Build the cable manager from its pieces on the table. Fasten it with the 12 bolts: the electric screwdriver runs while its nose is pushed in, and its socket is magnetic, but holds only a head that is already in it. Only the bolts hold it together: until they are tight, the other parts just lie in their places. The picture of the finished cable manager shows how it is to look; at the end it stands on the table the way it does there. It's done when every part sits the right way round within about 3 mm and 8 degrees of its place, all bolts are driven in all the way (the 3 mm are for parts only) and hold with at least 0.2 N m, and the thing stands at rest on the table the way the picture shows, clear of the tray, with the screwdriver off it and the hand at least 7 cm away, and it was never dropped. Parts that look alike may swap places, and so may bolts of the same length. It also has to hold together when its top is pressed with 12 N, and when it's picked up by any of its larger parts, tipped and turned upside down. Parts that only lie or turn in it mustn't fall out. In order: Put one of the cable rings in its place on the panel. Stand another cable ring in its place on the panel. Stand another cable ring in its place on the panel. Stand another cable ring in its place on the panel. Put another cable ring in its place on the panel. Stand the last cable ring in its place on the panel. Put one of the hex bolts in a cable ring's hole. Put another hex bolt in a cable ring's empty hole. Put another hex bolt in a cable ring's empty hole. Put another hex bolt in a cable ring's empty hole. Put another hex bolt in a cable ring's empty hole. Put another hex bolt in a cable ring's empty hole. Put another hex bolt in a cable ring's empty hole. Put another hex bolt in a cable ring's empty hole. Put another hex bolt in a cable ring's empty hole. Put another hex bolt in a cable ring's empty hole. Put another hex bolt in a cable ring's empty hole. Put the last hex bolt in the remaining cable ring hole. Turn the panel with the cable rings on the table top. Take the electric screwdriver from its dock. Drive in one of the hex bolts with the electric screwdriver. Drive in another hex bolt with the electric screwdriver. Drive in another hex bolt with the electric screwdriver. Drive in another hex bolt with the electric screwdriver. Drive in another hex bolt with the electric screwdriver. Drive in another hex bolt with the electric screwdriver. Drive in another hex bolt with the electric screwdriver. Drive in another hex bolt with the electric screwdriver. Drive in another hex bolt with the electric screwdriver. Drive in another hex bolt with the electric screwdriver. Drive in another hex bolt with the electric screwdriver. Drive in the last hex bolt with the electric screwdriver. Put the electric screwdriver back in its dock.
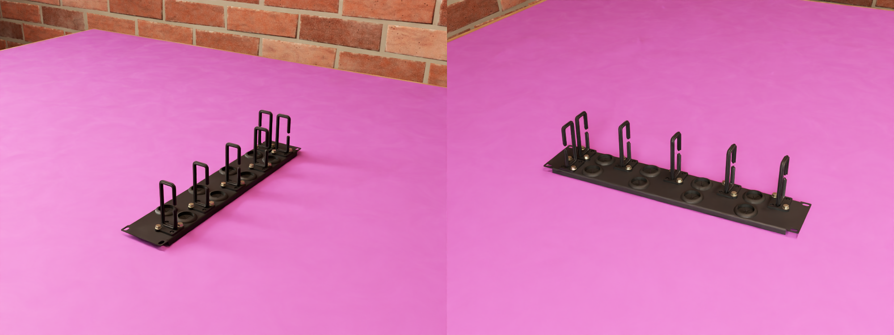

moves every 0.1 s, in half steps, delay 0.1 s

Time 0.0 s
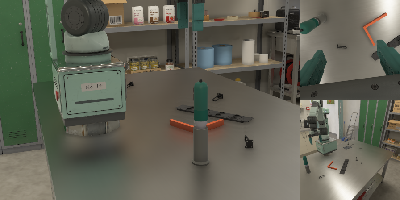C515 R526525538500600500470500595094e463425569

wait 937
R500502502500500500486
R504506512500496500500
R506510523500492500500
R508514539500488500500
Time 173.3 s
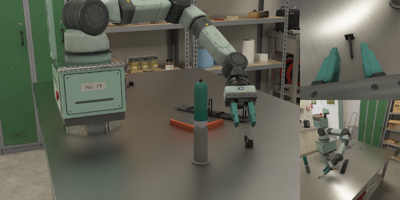C515 R567598538499562421400500502040e522512630

R498528488
R500536484
R502536484498500500500
R500528484
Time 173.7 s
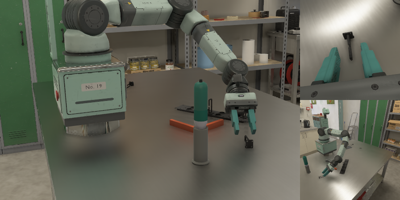C515 R567604535498561421400500502040e524518627

R499520490
R499512494
hold
hold
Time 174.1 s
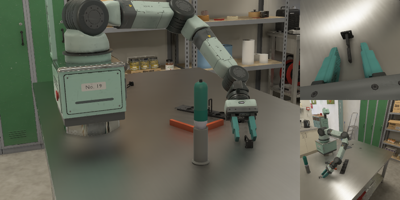C515 R567607533498561421400500502040e524520626

R500500500500500500460
hold
hold
hold
hold
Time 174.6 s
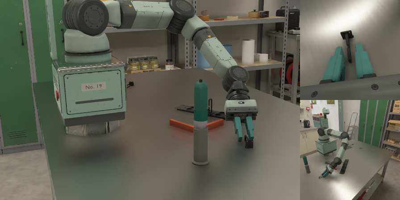C515 R567607533498561421400500502015e524520626

hold
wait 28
R500498500
R500494500
R498488502504500497500
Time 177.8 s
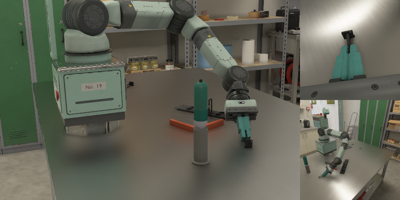C515 R567607533498561421400500502004e524520626

R500482510509502495500
R504478524517504489500
R506474540526506484500
R510474551537508476500
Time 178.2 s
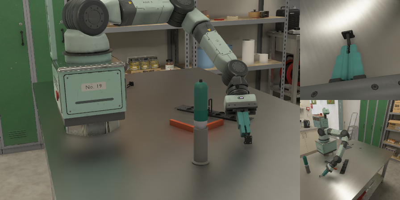C515 R568603537501568426400506504004e525507625

R509476561546510473500
R509480570552514472500
R509482573556516471500
R507486570559516473500
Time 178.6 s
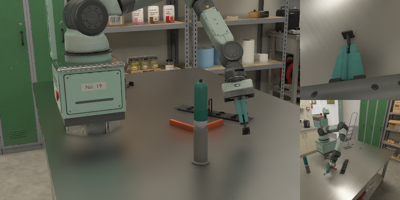C515 R569598550511588453404522518004e525480609

R506486566559516475500
R505488562559516477500
R507488560558516481500
R509490557556516483500
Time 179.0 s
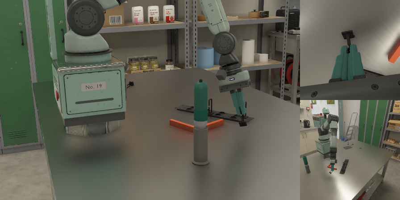C515 R570595564525596490412527540004e523464575

R508492553556514485500
R508494551558514485500
R510498551557514487500
R509504549551512490500
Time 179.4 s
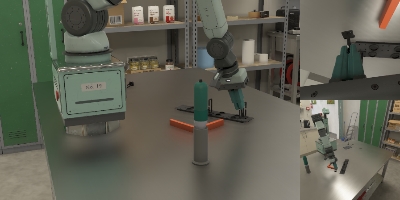C515 R572594574534592521419517556004e518467546

R508508539544510493500
R507512531536508495500
R503514522522504497500
R501514510510502499500
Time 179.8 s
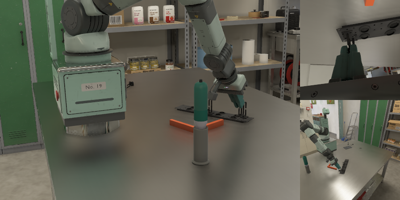C515 R574595583542578546425501566004e512488519

R501510504
hold
hold
hold
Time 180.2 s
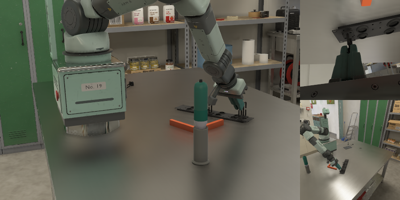C515 R574597584542577548425500566004e512490518

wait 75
R500502502
R503508506
R503510506
R503508504500498498500
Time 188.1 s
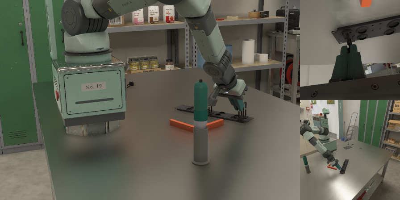C515 R574598585542577548425500566004e513491518

R503506504
R502504502500500500500
R502502502
R502502502
